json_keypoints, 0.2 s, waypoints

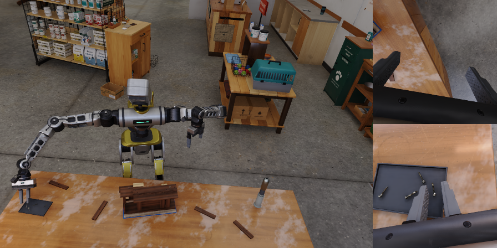R 407 -682 35, 61 -2 -79, -3 -100 0, 22. L 299 301 300, 0 1 -100, -65 76 1, 110. Base. Camera 1526 -77 1346, -79 20 -58, 20 98 8
{"right": {"points": [333.5, -680.1, 129.9, 407.6, -661.4, 35.0, 406.4, -703.4, 35.1]}, "left": {"points": [299.6, 300.7, 419.8, 257.3, 351.0, 300.3, 341.4, 251.9, 299.4]}, "base": [0.0, 0.0, 0.000]}

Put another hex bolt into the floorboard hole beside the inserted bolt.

{"right": {"points": [334.3, -678.3, 125.9, 408.3, -665.5, 31.0, 407.4, -695.5, 31.1]}}
